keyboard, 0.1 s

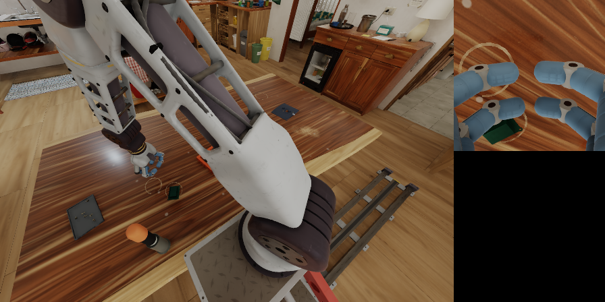R -321 557 372, -3 99 12, 37 -10 92, 12, tips 18 -16 130, 18 12 131, -18 12 131, -18 -12 131. Base. Head -34 50. Camera 1383, 0 77 64, 100 0 0

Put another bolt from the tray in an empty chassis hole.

> a17 f1 s15 x2 thumb 1 -4 0 index 0 -1 0 middle 0 -1 0
